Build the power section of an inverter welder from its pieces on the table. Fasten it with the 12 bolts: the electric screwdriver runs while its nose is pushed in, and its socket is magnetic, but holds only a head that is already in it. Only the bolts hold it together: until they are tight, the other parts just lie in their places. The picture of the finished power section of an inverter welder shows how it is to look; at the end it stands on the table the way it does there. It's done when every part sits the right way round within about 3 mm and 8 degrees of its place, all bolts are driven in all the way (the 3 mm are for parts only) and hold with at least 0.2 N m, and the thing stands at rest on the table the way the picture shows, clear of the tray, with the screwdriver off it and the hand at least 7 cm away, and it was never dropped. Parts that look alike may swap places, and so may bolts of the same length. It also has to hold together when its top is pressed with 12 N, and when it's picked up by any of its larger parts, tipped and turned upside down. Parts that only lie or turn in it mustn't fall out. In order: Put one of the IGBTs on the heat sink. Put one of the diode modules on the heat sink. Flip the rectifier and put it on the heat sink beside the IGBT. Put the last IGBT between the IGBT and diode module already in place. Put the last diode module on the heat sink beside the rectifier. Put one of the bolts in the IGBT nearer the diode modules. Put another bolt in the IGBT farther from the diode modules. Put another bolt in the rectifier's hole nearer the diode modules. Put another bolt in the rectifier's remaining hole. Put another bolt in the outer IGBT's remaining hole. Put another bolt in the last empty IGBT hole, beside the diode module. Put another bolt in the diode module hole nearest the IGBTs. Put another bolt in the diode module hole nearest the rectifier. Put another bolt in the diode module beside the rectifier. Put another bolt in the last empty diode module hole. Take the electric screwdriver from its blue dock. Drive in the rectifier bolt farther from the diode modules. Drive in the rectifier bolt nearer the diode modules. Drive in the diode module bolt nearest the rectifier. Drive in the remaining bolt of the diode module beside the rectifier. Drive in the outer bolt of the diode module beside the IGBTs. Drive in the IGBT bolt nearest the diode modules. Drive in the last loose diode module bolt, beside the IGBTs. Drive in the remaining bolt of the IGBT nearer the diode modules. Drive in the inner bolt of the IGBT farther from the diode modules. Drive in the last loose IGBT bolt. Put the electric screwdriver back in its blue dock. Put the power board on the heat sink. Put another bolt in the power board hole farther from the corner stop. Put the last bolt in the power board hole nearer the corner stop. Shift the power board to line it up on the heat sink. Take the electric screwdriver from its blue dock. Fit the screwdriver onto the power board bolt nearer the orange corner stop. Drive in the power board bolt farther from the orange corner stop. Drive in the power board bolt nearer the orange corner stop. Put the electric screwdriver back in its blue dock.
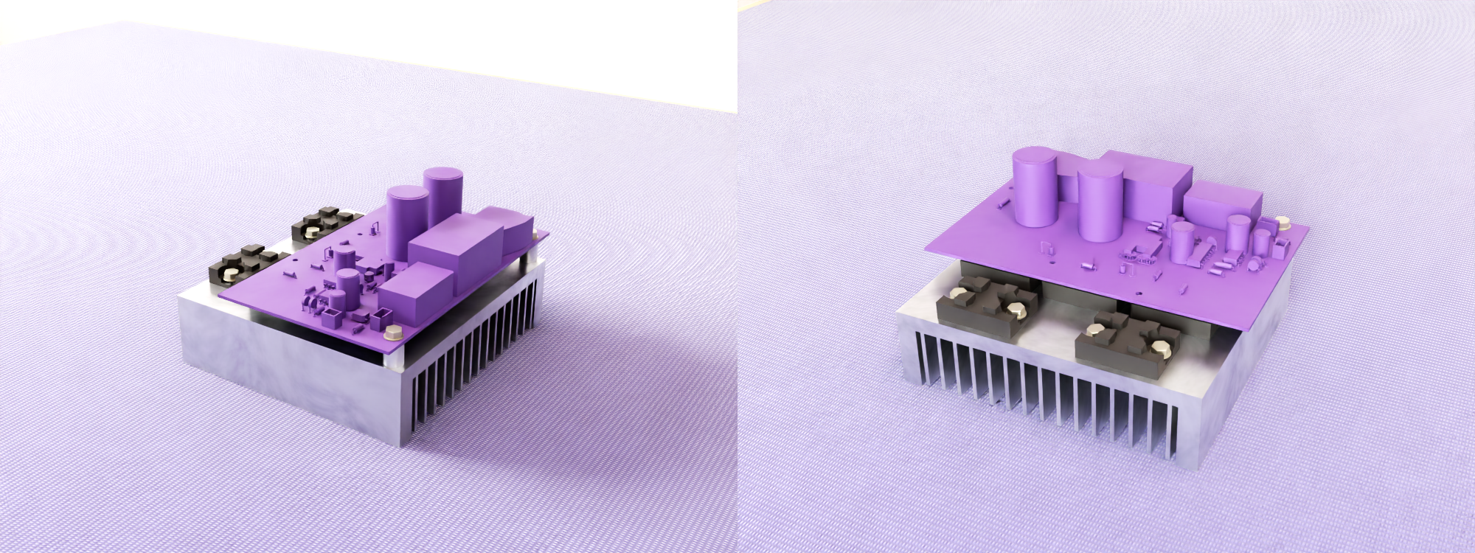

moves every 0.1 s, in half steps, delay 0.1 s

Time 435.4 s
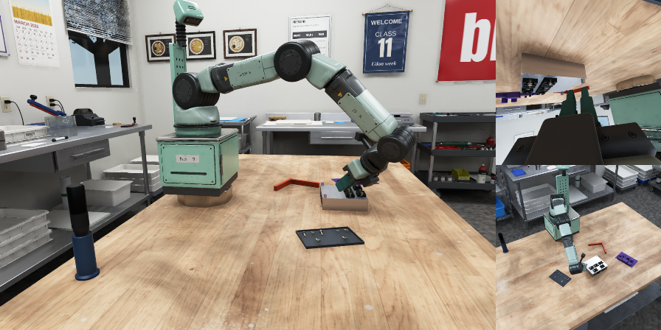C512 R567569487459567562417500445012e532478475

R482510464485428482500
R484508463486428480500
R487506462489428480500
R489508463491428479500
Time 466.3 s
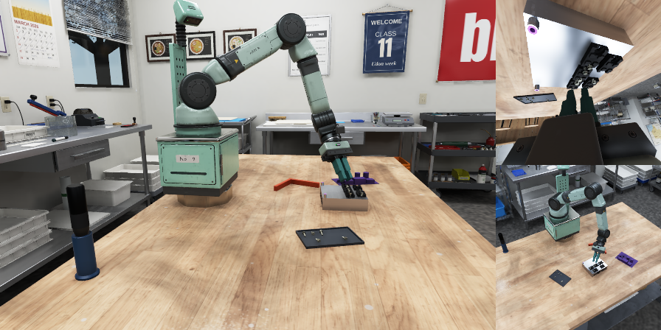C512 R577570508519582445594500533012e533447539

R467508416559504518500e469482297
R463510407547506515500
R466510404532506509500
R463514396519506507500
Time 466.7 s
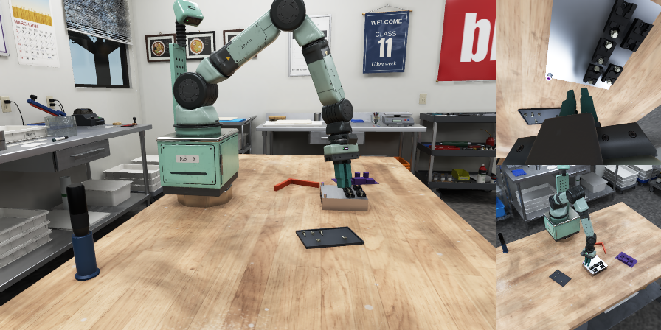C512 R571572492506598481595500531012e528443501

R467516398511504502500
R468518396506506501500
R470520397503506502500
R470524400505506503500
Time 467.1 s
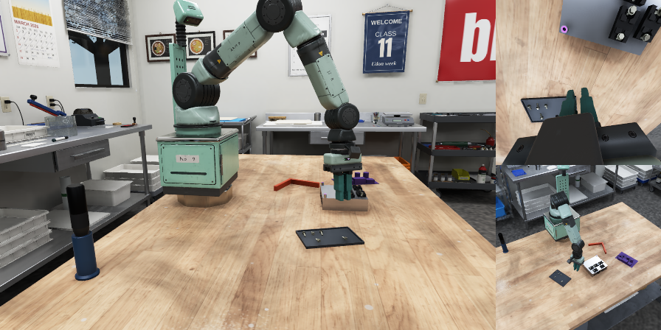C512 R564575471503600491596499527012e520447478

R469526406508504502500
R475526423511504502500
R480524438511504502500
R489522463508502502500
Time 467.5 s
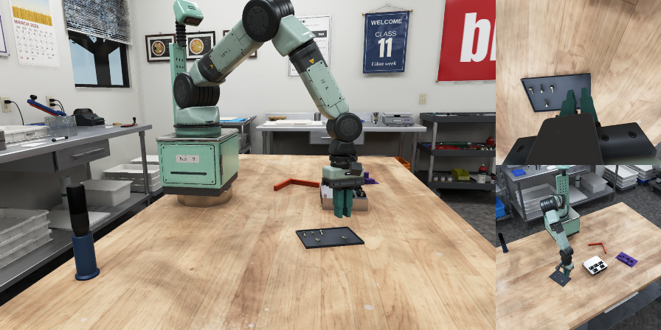C512 R558580452501600496597500523012e511455462

R492518482
R497512494
hold
hold
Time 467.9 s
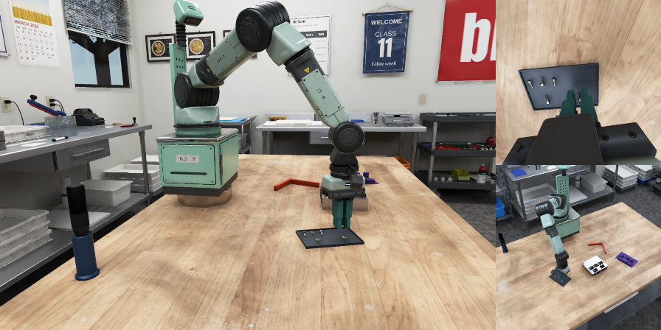C512 R557583447500600499597500523012e508460457

hold
R500500500
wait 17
R500500496500502500503
R503502488497502498500
R505506475492502498500
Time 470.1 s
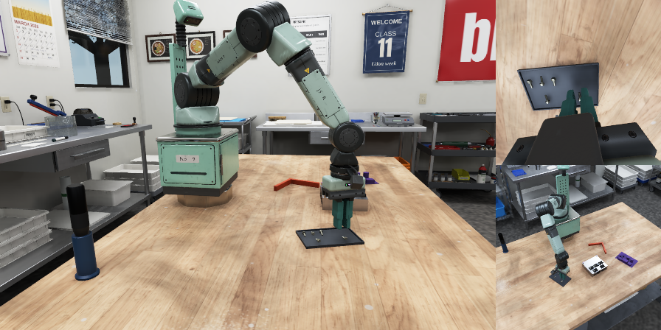C512 R557583446500600499597500522012e508460457

R508510466488500497500
R507514465488500497500
R506516473490502497500
R502516485494502499500
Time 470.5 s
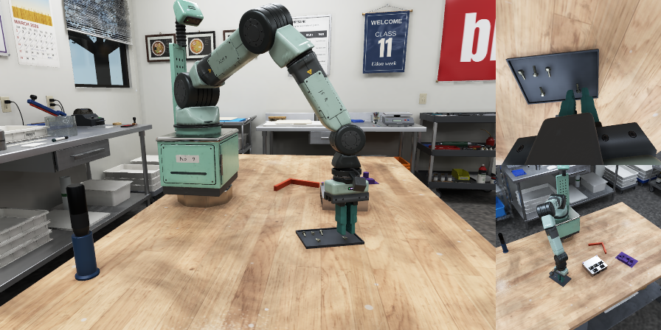C512 R558585440502600492598500522015e511461458

R501514494
R499512497
R500508500
R500504500
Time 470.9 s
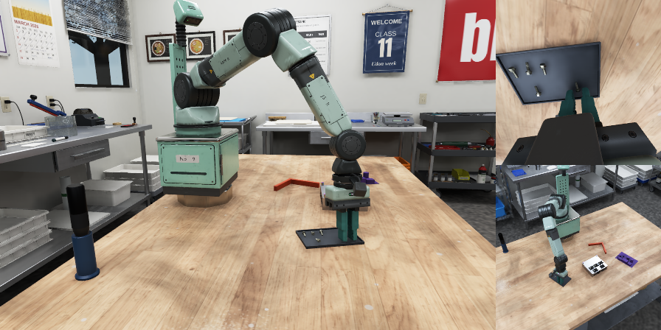C512 R558588438502599490598500521015e512463459

hold
R500500500500500500485
hold
hold
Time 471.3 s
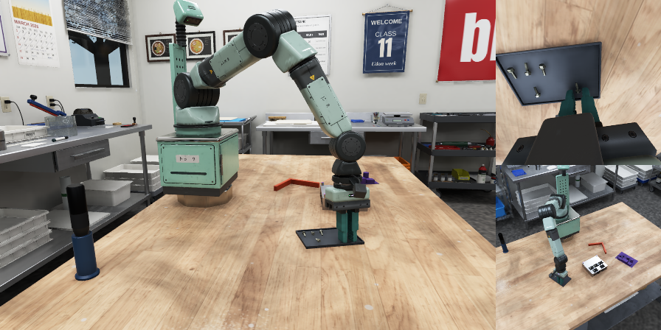C512 R558589438502599490598500521013e513463459

hold
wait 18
R500496500
R500488500
R500480500
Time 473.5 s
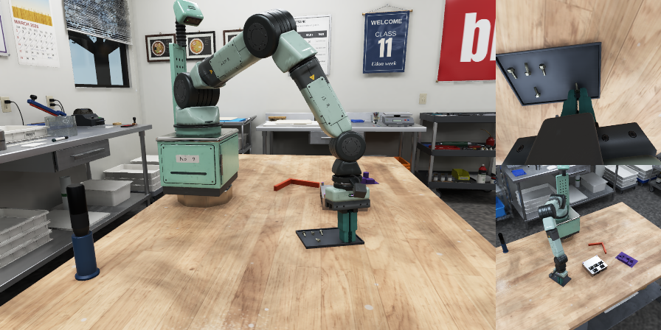C512 R558588438502599490598500521008e513463459

R503472506498500499500
R508468518494502499500
R515468534488504497500
R526470554480508498500
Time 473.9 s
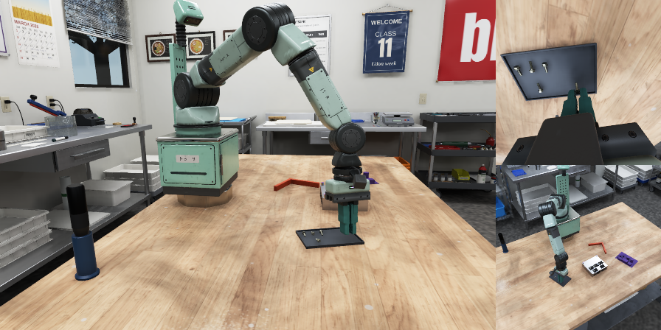C512 R559583440503599488598500520008e513458461

R533472570474510497500
R540476588470512496500
R539478592467514497500
R542476596465514496500
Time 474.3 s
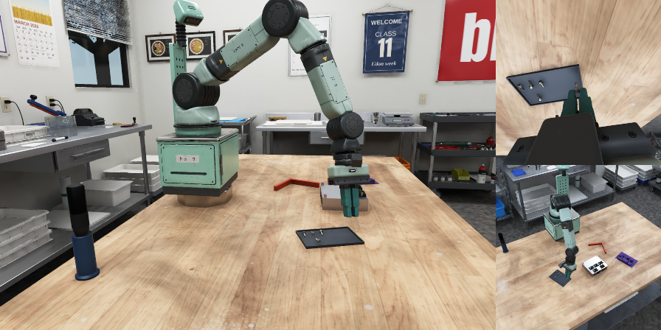C512 R565578454504596471599500514008e527450486

R542474596464514498500
R538478594466514499500
R541480597465514501500
R542484598463514500500
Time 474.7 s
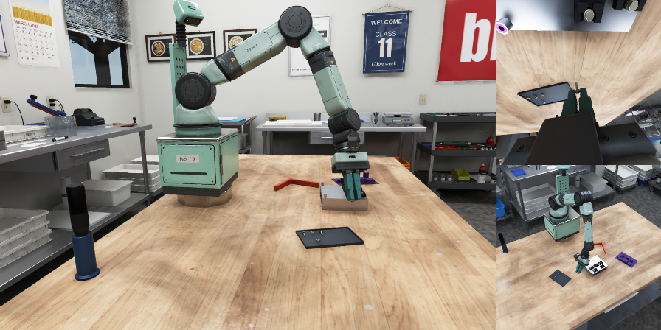C512 R573573473502586450600500504008e537451520

R542484598463514500500
R537486595467514502500
R534488596467514504500
R533494595467514504500
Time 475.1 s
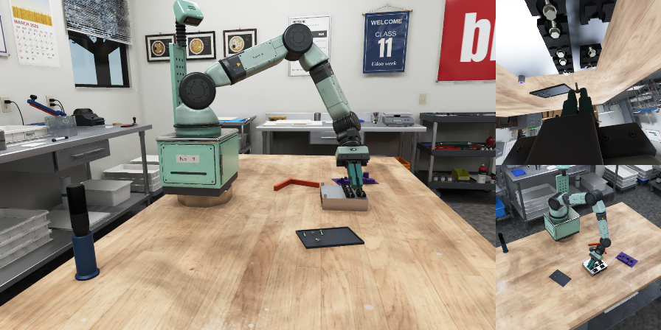C512 R581569492496571430600499494008e539459542

R532502585470512504500
R528508567476510502500
R521510544483506502500
R510512522492502502500
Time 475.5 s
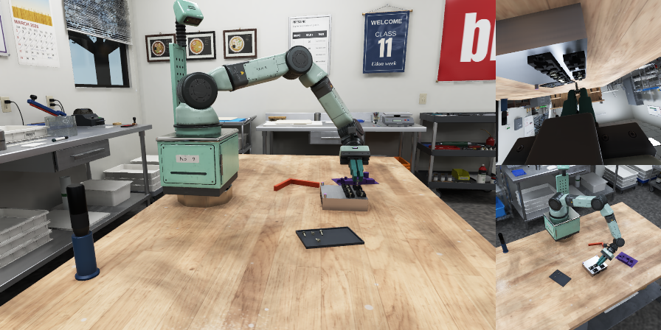C512 R588569510488556418599500485008e541475555

R504512509496500502500
hold
hold
hold
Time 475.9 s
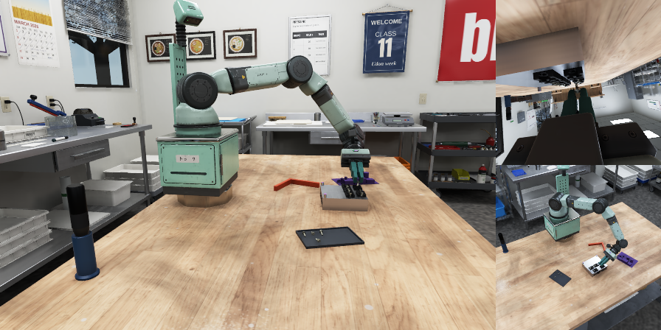C512 R589571513487552415599500484008e541481557

R500500500
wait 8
R500502500
R502510501
R502514501
R500512500
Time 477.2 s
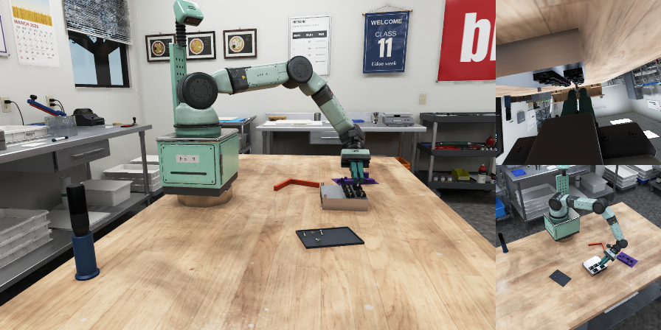C512 R589572513487552415599500485008e541482557

R500508500
R500506500
R498504499
R499504497
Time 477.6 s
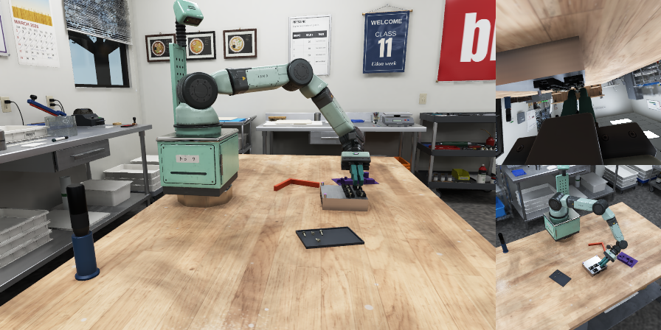C512 R589574513487552415599500485008e542484557

hold
hold
R499502497498500499500
R499502497496500500500
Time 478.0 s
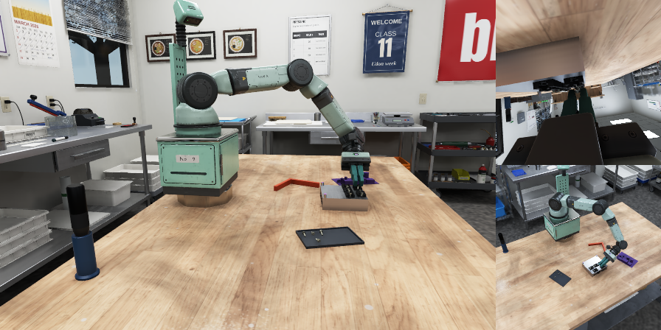C512 R589574513487552415599500485008e542484557

R500500500487500502500
R500498504479500504500
R501500505474500506500
R501500505472500505500
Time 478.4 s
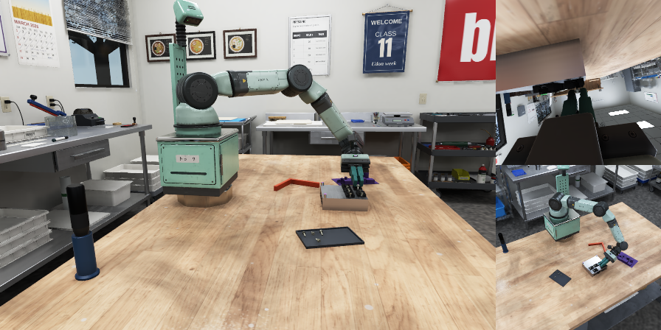C512 R589574513486544411599500484008e542489559

R501500505475500504500
R500498504480500502500
hold
R501500503495500501500
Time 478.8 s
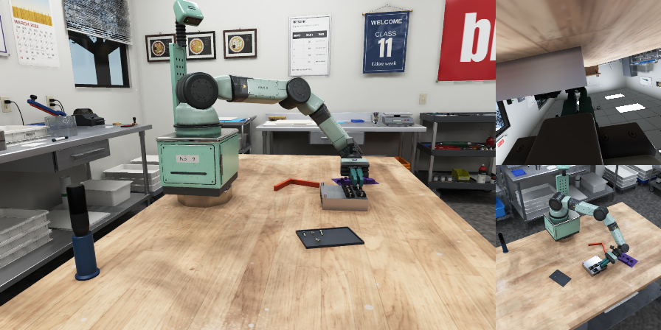C512 R589574514485527405599500484008e541500561

hold
hold
hold
hold
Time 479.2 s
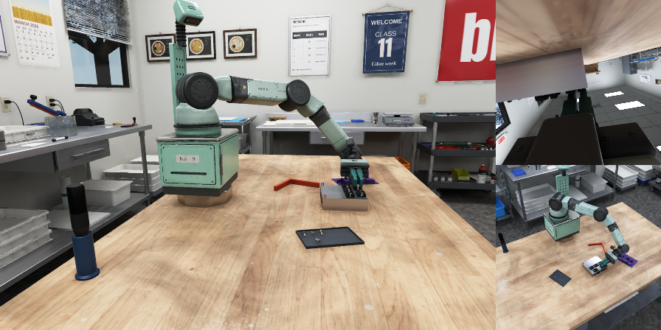C512 R589574514485526405599500484008e540502562

hold
hold
hold
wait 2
R499500502501500498515
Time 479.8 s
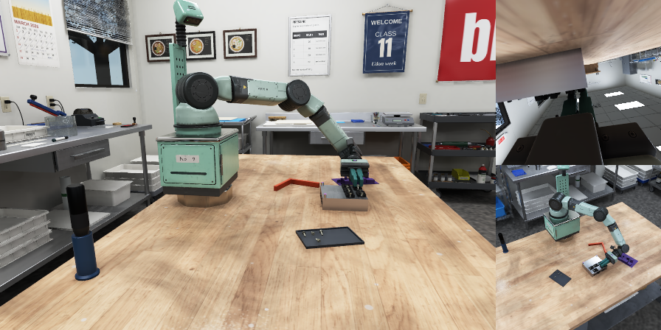C512 R589574514485526405599500484008e540502562

R499500502501500498504
hold
R500496500
R501490498
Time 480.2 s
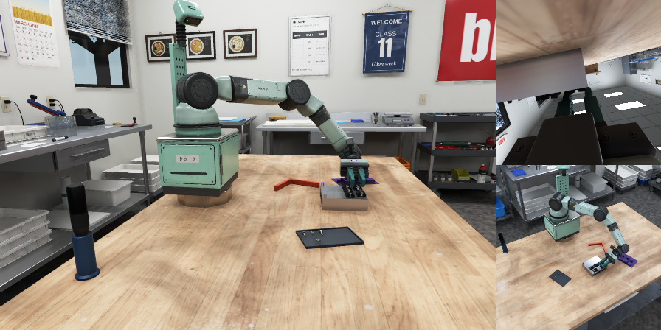C512 R589574514485526405599499484022e540501562

R501484498
R501478498502500501500
R498476496509500501500
R493478492518498497500
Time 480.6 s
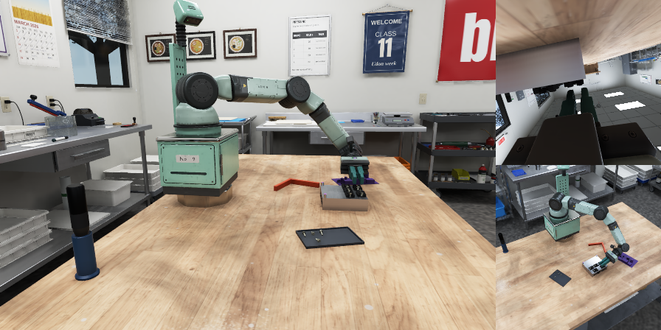C512 R589571514485527405599500484012e540498562

R487486483534498494500
R482496476548496493500
R478506471560494493500
R474510469570494492500
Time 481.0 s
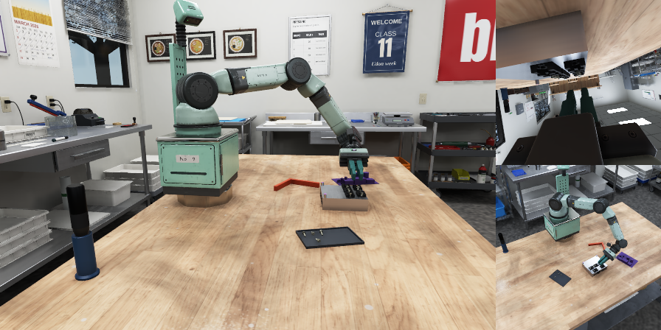C512 R587568511488547413599500486012e540479558

R470510464574494492500
R465510457574492492500
R456510444570490494500
R447510435565488496500
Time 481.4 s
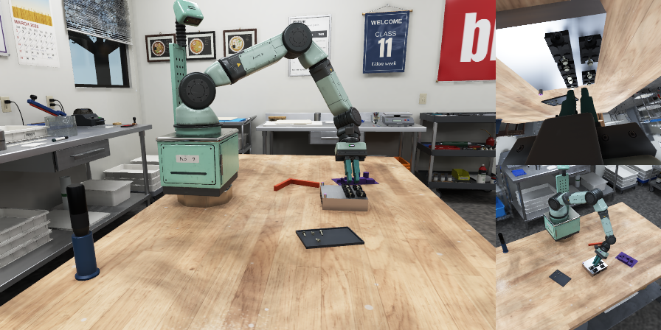C512 R581570503495583445600500491012e538454537

R444510426555488497500
R442508420545486498500
R441506415531486499500
R439506409519486499500
